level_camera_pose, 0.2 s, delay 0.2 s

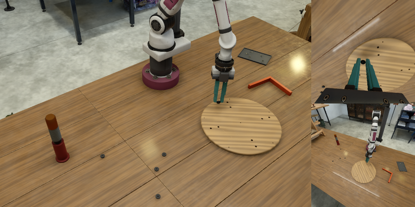R 257 807 931, -2 99 -17, 100 1 -3, 15. Camera 867, 0 67 75, 100 -1 0
R564702483498599483600501497015

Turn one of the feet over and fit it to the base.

R568702485497595469600500491013
